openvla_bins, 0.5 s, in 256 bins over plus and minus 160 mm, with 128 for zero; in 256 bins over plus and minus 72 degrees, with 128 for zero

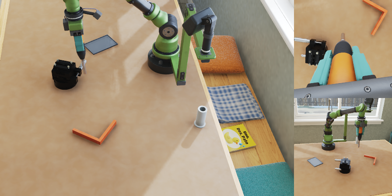R -260 -207 1668, 5 75 66, 14 65 -74, 36. Camera 1354, 4 -71 -70

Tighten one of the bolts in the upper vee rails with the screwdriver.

83 87 188 131 124 133 70
